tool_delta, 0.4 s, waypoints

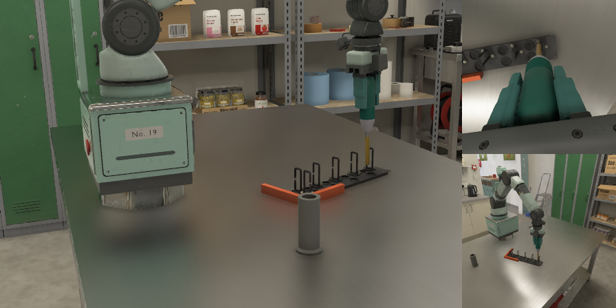R 314 270 1441, 3 100 3, 76 -4 65, 36. Camera 449, -1 26 97, 100 3 0

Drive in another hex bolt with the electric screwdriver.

R500500499500500500490
